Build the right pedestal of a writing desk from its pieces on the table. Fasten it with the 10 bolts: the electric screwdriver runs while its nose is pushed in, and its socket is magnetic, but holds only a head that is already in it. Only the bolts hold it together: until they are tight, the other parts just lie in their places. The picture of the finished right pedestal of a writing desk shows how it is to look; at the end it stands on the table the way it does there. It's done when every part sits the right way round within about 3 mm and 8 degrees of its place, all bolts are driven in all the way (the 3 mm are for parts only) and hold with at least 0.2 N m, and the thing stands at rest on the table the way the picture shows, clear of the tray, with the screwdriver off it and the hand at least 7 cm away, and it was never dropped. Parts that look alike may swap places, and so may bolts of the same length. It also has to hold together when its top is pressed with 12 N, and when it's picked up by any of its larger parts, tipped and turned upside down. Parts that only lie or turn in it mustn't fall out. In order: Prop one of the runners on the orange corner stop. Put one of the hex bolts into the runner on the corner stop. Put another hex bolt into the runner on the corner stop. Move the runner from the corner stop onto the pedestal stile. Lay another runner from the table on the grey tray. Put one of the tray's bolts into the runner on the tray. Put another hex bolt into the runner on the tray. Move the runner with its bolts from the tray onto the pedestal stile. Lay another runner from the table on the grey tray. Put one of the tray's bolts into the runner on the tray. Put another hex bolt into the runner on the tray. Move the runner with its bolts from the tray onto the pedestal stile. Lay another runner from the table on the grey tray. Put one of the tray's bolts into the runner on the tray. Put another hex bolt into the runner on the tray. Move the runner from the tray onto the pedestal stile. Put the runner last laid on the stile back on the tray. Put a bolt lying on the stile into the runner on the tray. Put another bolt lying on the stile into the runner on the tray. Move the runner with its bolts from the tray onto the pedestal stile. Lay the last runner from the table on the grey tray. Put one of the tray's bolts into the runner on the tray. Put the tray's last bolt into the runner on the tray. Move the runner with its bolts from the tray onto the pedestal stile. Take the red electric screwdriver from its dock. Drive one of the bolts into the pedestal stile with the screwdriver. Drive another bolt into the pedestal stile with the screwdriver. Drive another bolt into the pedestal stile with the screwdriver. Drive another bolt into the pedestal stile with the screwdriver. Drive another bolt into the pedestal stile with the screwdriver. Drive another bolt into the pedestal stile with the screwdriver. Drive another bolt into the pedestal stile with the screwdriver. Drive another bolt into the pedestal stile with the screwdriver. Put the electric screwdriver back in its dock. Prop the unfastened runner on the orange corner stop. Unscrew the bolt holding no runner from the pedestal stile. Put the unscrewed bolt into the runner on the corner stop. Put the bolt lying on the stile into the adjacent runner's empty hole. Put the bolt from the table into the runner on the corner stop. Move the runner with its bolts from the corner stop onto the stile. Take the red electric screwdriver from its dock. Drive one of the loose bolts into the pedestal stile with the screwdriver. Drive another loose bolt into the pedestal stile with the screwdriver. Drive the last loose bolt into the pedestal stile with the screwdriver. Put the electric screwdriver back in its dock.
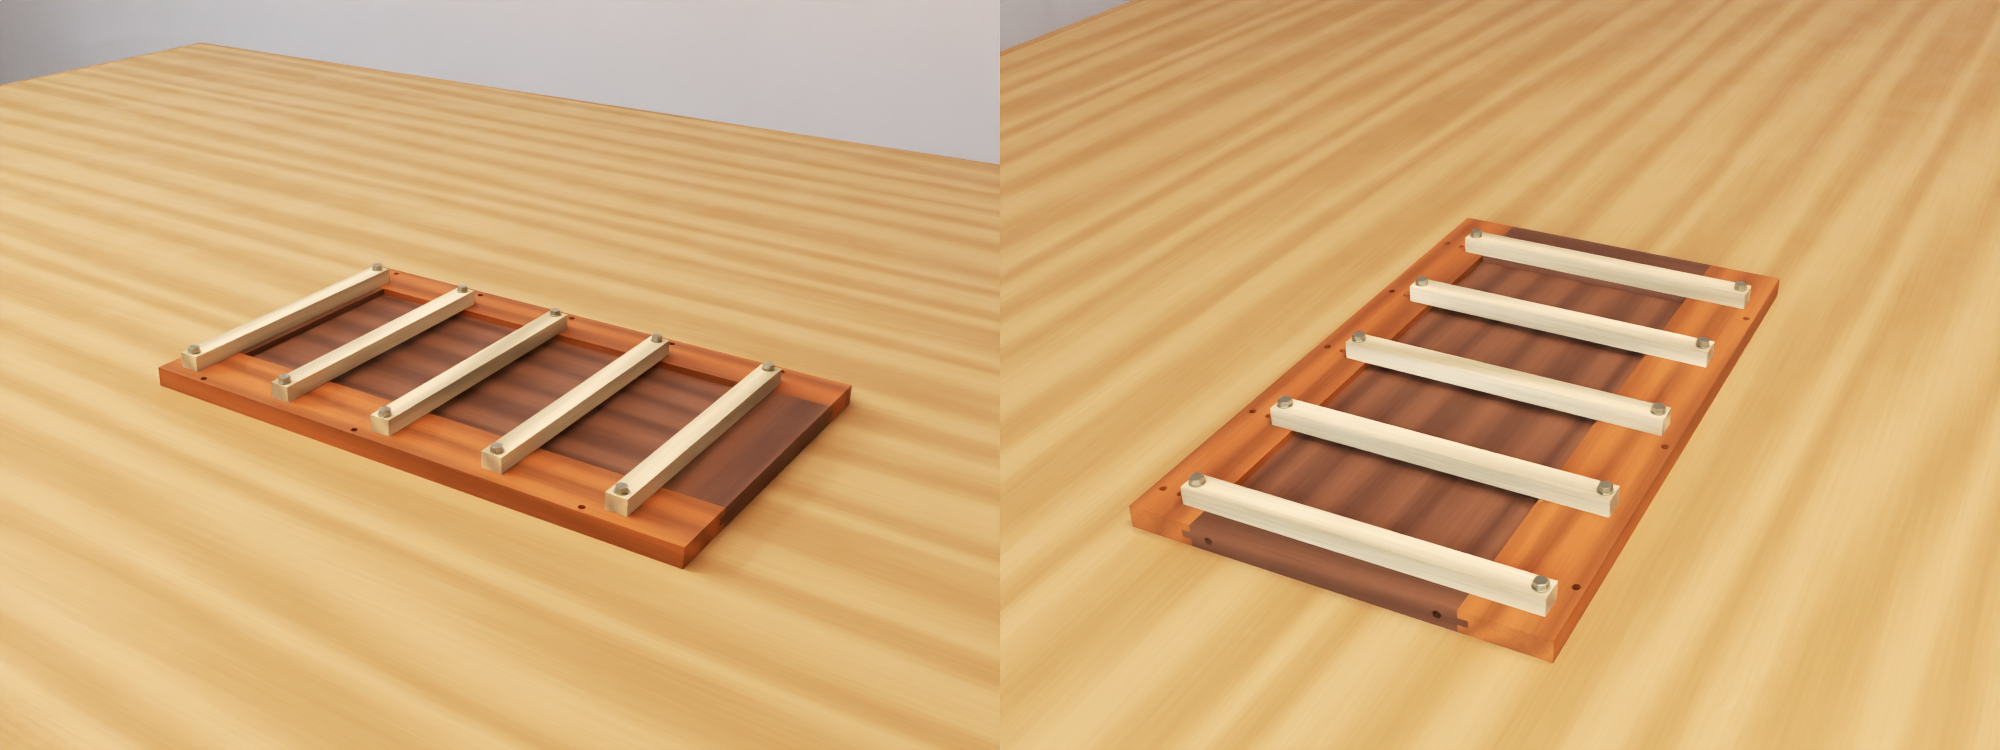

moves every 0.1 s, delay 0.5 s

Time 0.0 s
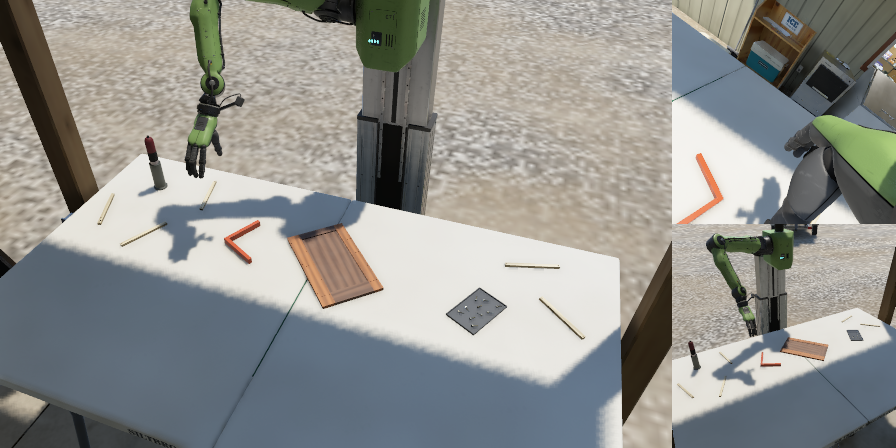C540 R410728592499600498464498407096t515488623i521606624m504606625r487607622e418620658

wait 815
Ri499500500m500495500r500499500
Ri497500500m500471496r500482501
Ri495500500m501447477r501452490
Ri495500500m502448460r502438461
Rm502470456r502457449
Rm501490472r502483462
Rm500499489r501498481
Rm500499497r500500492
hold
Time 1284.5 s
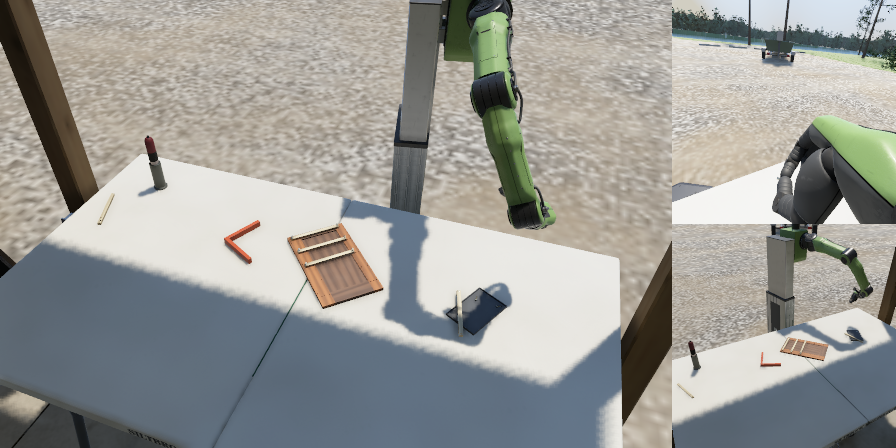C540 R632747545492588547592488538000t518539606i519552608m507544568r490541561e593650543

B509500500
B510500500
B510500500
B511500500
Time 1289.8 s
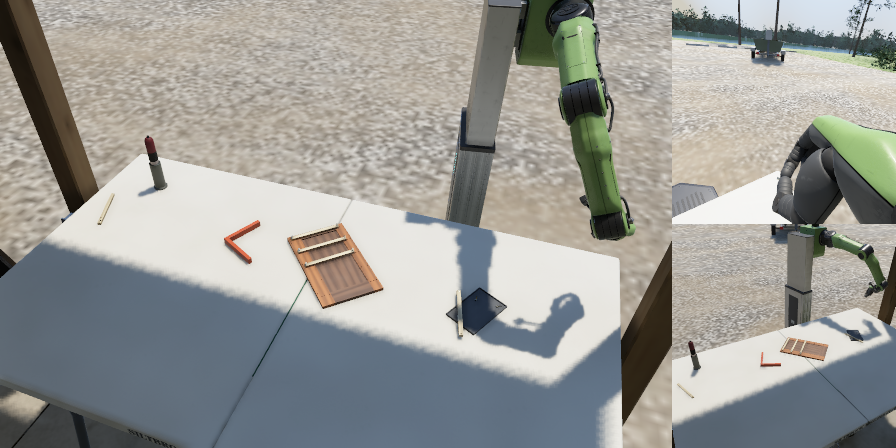C540 R678748534495588548594488533000t518539606i519552608m507544568r490541561e639651535

R498500500500501500500 B500500482
R497500500 B500500480
R497500500 B500500479
R498500500 B500500479
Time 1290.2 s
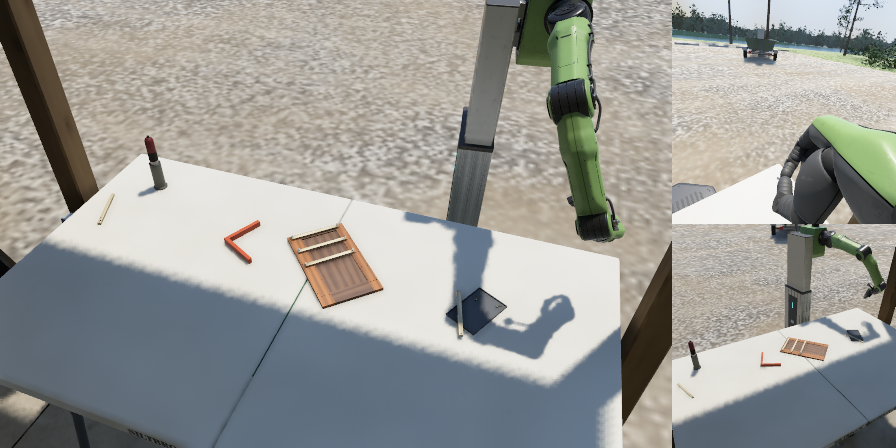C540 R671748533497588548595488528000t518539606i519552608m507544568r490541561e632652536

B500500479
R499500500 B500500478
R498500500500501500500 B500500477
B500500476
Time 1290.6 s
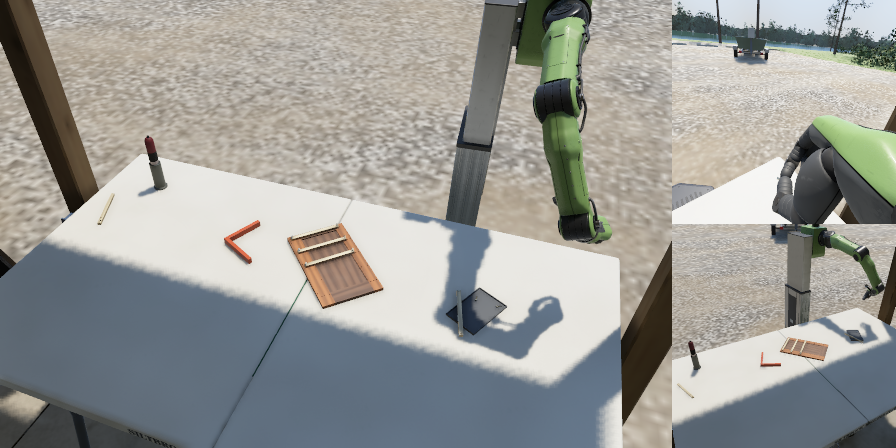C540 R663748532501588548597488521000t518539606i519552608m507544568r490541561e624652538

R499499500 B500500476
B500500476
R500500501 B500500476
R500500501 B500500475
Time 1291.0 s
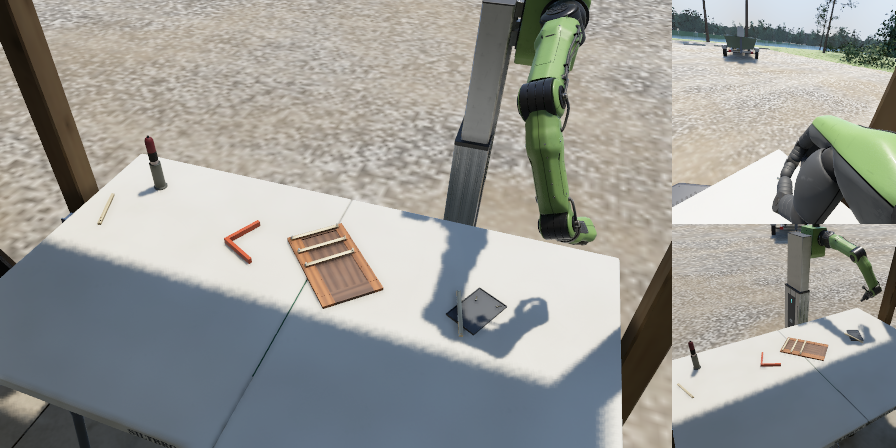C540 R654748531504588548598488515000t518539606i519552608m507544568r490541561e615652540

B500500475
R499500500 B500500475
B500500476
B500500476
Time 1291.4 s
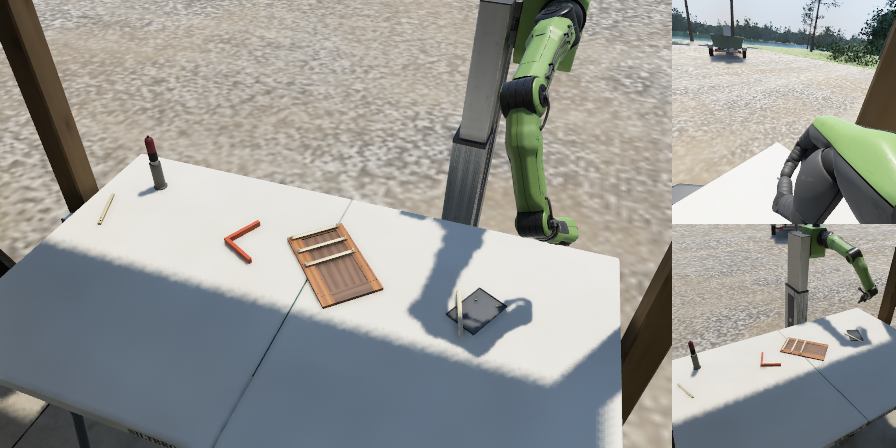C540 R643748531508587548599488507000t518539606i519552608m507544568r490541561e606652543

B500500476
B500500475
B500500476
R501499500 B500500477
